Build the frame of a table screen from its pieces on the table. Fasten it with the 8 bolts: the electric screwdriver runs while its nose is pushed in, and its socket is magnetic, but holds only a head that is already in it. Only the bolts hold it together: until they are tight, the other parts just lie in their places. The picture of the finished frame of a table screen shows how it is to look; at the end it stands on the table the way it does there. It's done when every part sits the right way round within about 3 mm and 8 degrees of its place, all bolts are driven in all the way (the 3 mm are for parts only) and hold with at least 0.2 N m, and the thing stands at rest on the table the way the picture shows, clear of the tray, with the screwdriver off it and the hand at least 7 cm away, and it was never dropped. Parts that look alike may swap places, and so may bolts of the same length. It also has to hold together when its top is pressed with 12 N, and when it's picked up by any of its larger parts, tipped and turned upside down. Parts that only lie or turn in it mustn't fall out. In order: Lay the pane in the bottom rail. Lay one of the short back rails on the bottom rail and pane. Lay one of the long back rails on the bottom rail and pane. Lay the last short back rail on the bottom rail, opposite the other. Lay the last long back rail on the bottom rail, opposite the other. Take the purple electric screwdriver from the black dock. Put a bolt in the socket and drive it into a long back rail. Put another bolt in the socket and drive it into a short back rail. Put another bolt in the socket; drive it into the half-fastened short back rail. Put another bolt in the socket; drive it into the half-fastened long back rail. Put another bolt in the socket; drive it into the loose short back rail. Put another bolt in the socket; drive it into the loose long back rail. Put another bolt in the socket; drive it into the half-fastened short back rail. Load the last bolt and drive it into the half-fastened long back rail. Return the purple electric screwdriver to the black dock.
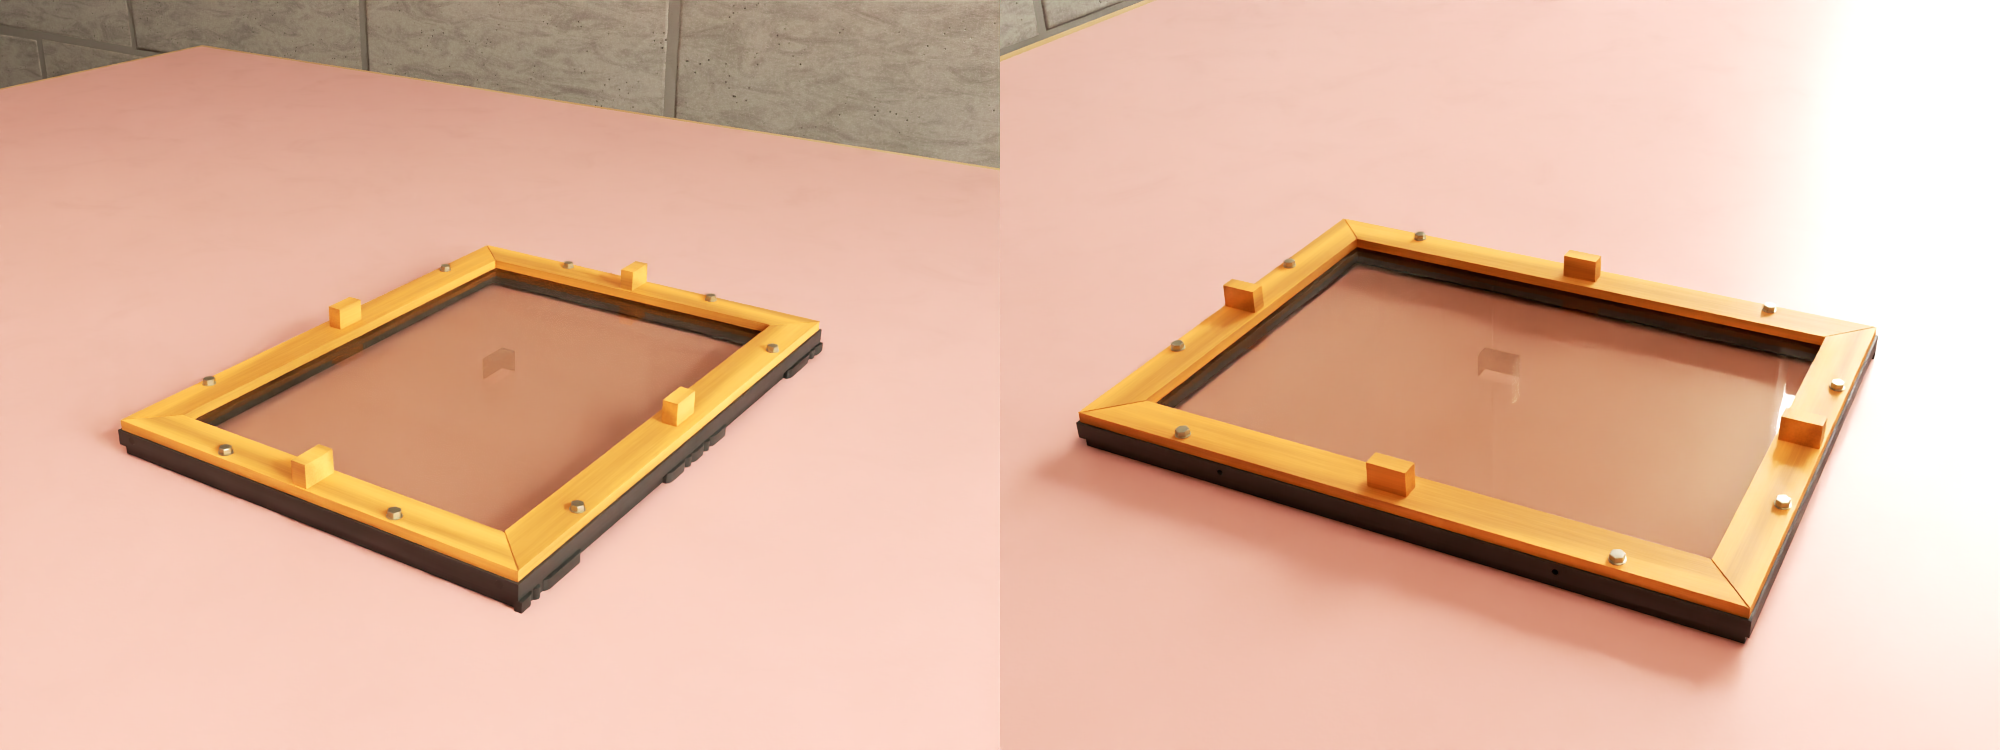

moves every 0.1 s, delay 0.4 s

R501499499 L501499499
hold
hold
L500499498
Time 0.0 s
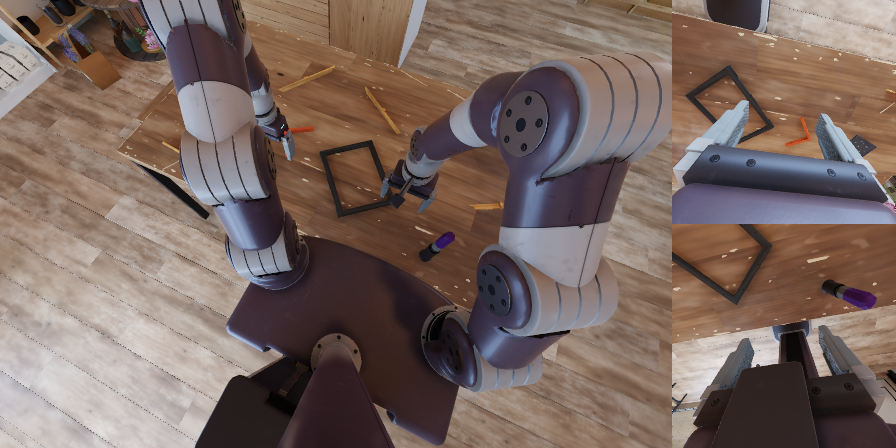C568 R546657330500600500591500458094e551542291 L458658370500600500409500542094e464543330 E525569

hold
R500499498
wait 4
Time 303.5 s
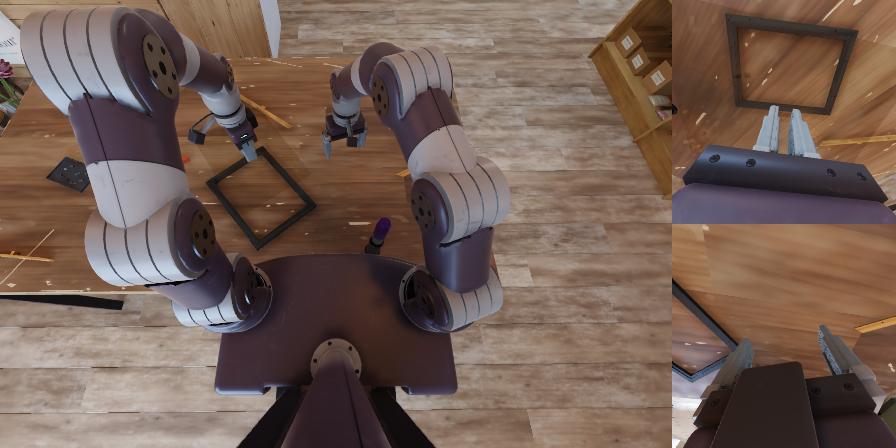C568 R507664379500600500594500534094e527564327 L444644359500600499441501581017e450541306 E500568

L501507499
R500500499 L500505499e500508501
L500503499
hold
hold
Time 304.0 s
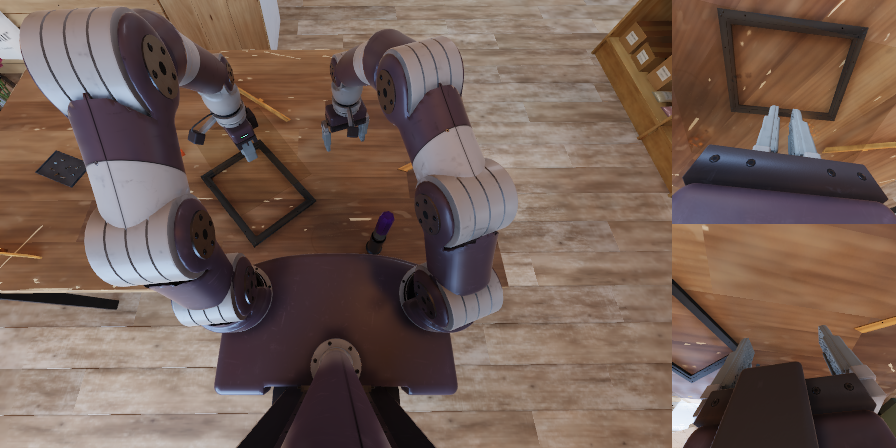C568 R507656379500600500594500534094e528560324 L445644359500600499441501581017e450541306 E500568

hold
L501498499
hold
hold
hold
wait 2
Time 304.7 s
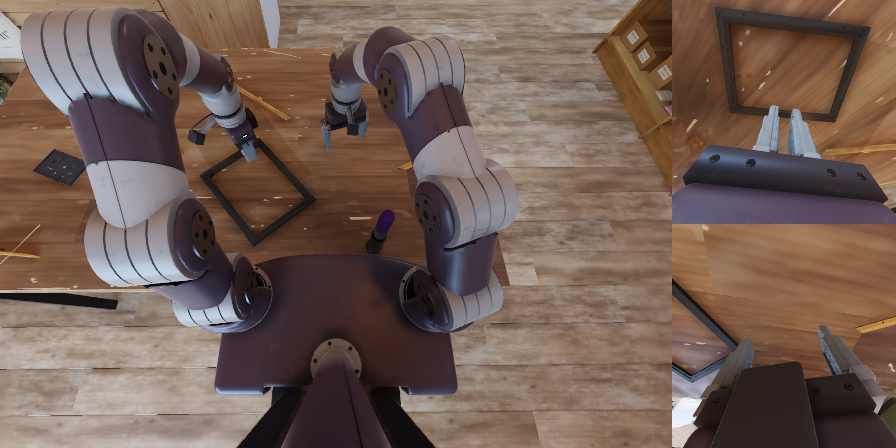C568 R507655379500600500594500534094e528560324 L444644359500600499441501581017e450542306 E500568

R501499499500500500460
R504500499500500500460 L500501499
R509502499500499500460 L500505498500499500500
R518504501500499500470 L498512497500498500500
R528506503500499500500 L496520496500498500500
R538509503500498500500 L495528495500497500500
R544513503501497500500 L493534493500496500500
R548514504501497500500 L493534493501496500500
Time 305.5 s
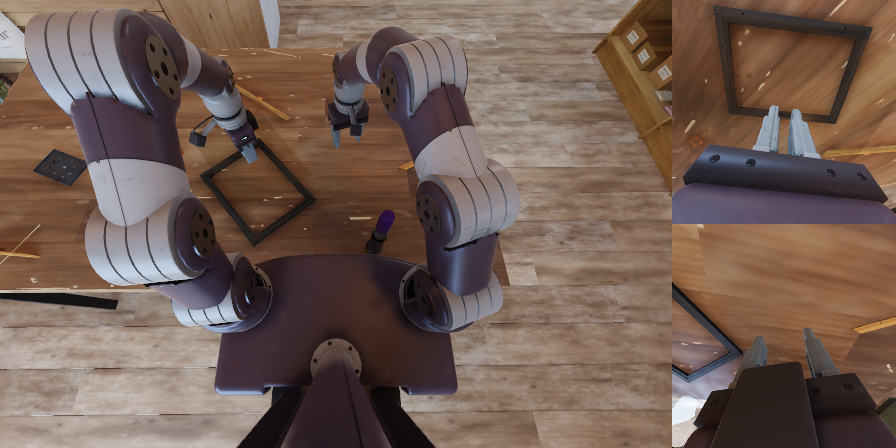C568 R510655380500600500594500535053e529560324 L444646359500600499441501580017e450543307 E500568

R549513504500497500500 L494530494501497500500
R549511504500497500500 L496522495500498500500
R549511505501497499500 L498513496500498500500
R549512505500497499500 L499505497
R549513505500497499500
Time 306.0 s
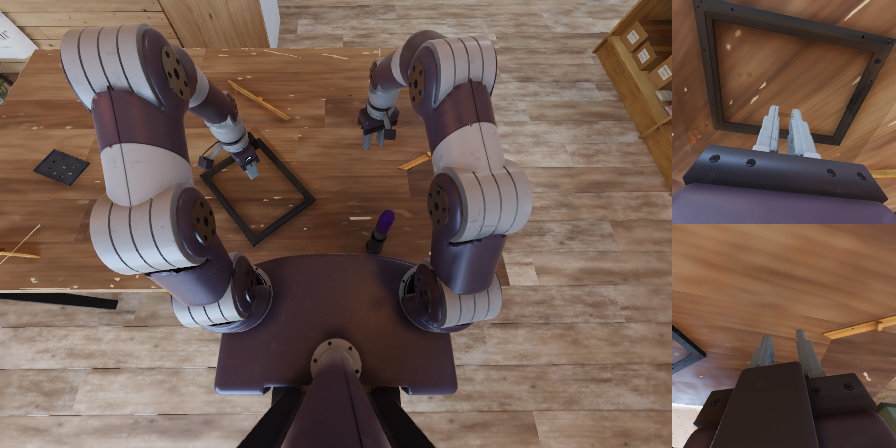C568 R531662382499600500592501539034e539561327 L441663356500600500436501577017e447550313 E500568

R549513504501497499500
R549513503501497499500
R546512504
R539510503500498499500
R529507502500498499500 L500499499
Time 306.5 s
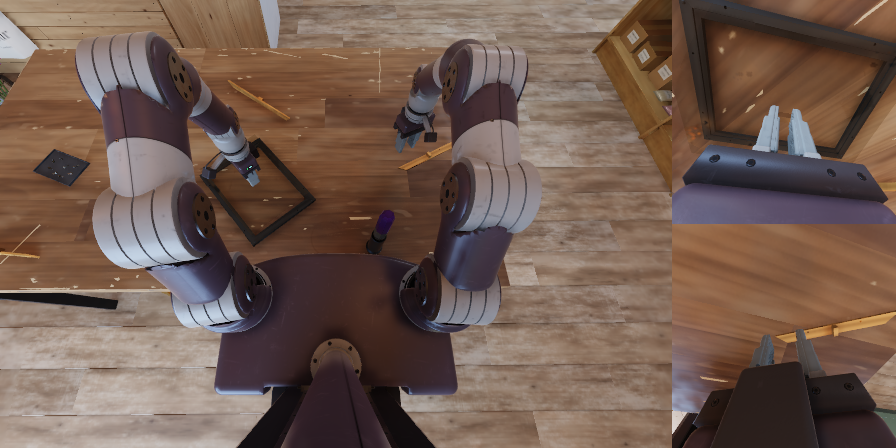C568 R557669385499600500590501544034e552566331 L439669355500600500434501575017e446554317 E500568

R519504501
R510502501501499500500
R504500500
hold
hold
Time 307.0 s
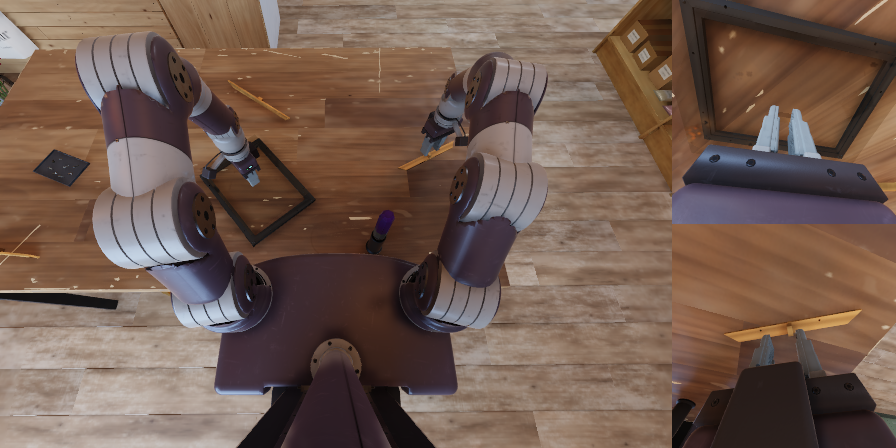C568 R577674387500600500588501548034e564573334 L439669355500600500434501575017e445554317 E500568

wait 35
L500499499
L500503500
L501508501
L501513501
L501516500501501499500
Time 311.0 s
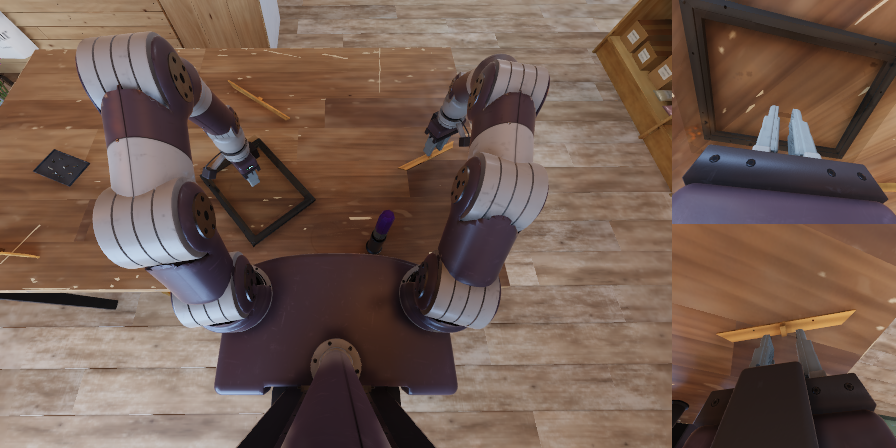C568 R579675387499600500588500548034e566574334 L439669355500600500434501575017e446554317 E500568

L500516500
L499512500
L500506500
L500503500
L500501500
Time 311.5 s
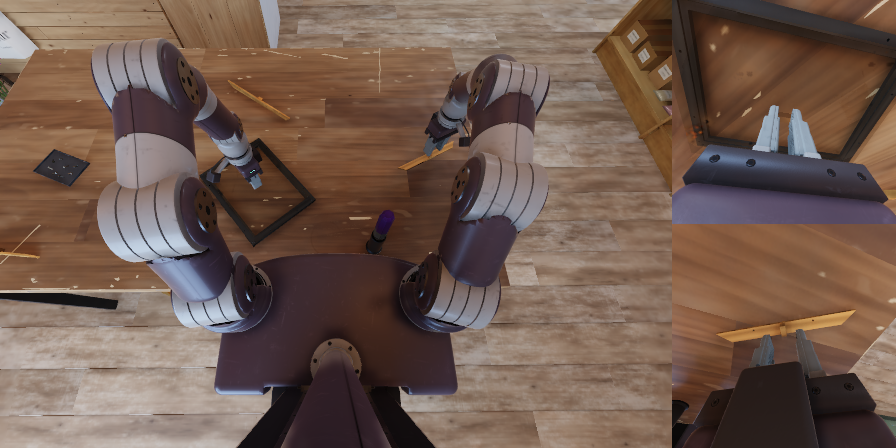C568 R579675387499600500588500548034e566574334 L440675356501600500435501576017e445558320 E500568

L499500499
hold
L498499499
L498500499
L498500500
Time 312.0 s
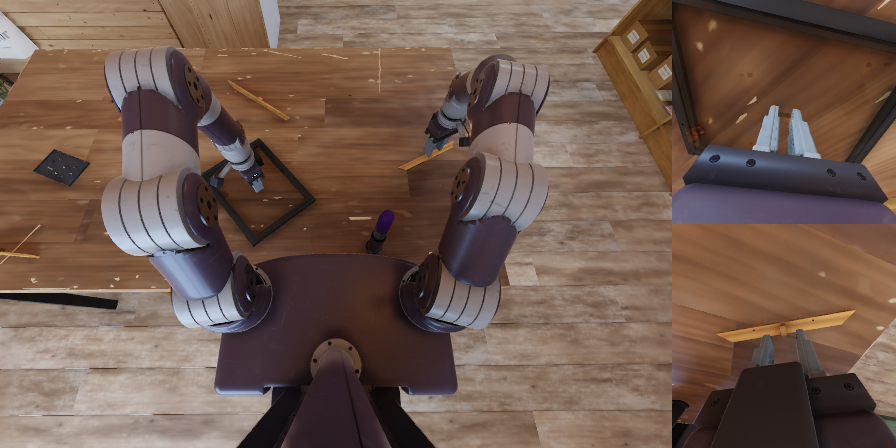C568 R579675387499600500588500548034e566574334 L439680356501600500435501576017e445561322 E500568

L498500500
hold
L498501499
L499501499500500501500
hold
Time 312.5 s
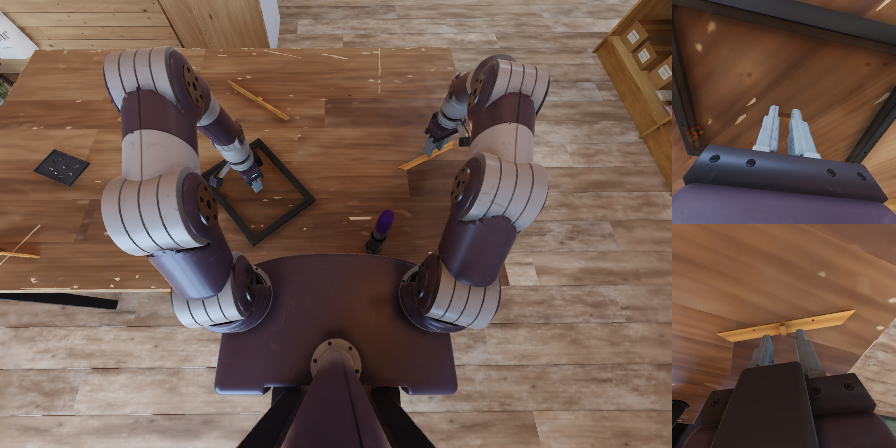C568 R579675387499600500588500548034e566574334 L439680357501600500435501576017e444562323 E500568

L499502499500500501500
L499502499500500501500
hold
hold
hold
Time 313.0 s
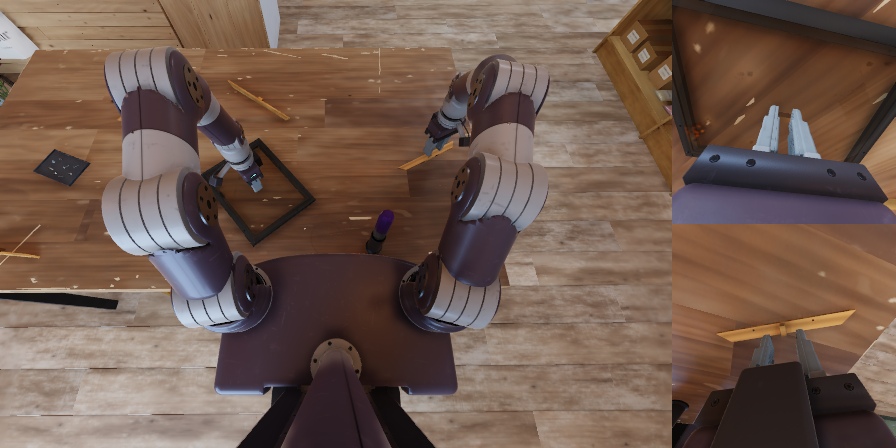C568 R579675387499600500588500548034e566574334 L438680357500600500435500576017e444562323 E500568

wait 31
L500499500
L500498500
L500496500
L500493500
L500493499
L500495499
L500497499
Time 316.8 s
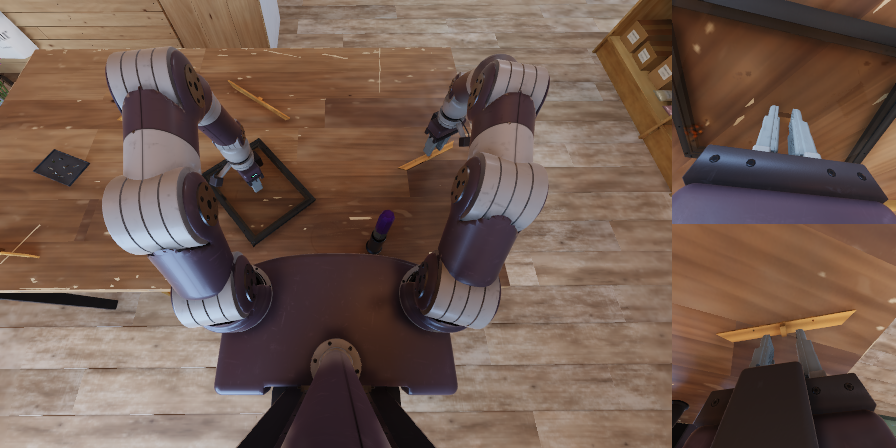C568 R579675387499600500588500548034e566574334 L438680356500600499435500576017e444562323 E500568

hold
hold
hold
hold
hold
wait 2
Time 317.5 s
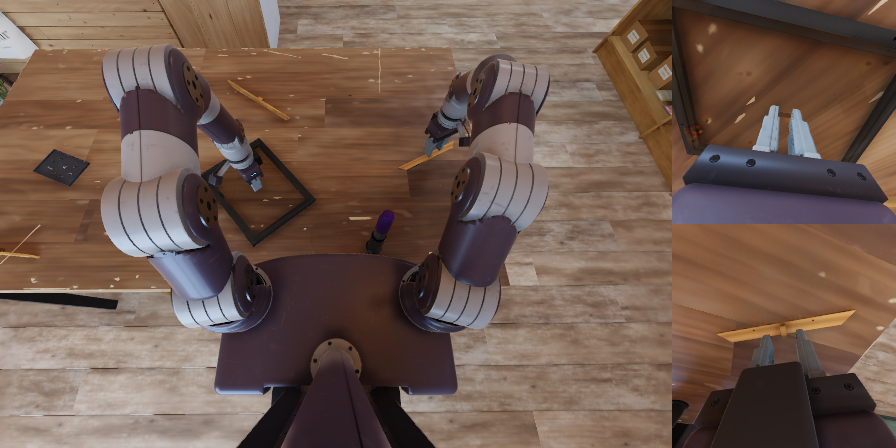C568 R579675387499600500588500548034e566574334 L438679357500600500435500576017e445561322 E500568

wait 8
L501498499
L502498499500500499500
L502499499500500498500
L501500499
L501500499501500499500
L501501499
L500501498
L499500498
L499500499
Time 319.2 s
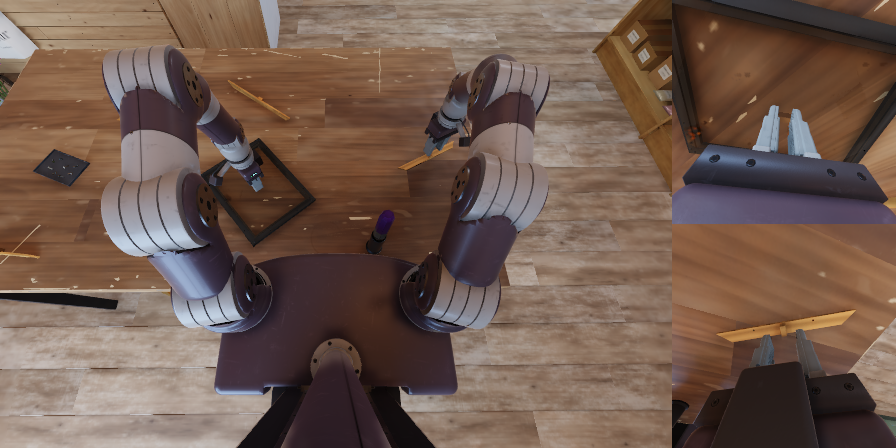C568 R579675387499600500588500548034e566574334 L439679356501600500435501576017e444561322 E500568

L498499499
L498499499
L498499499
L498499499
L498499499500500500500
